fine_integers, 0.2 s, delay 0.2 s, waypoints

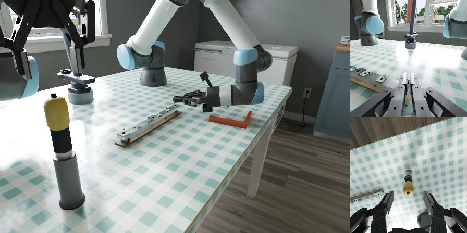R 508 -393 277, -1 0 -100, -26 -97 0, 63. L 405 141 56, -92 -36 -17, -37 93 2, 6. Camera 843 -585 342, -49 78 -39, 84 54 3
50772,-39251,27652,-31112,4147,86,6251,40492,14093,5614,3397,-17107,2638,598

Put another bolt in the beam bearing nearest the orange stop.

50768,-39235,27627,-30989,4269,277,6251,40486,14093,5014,3397,-17109,2639,16
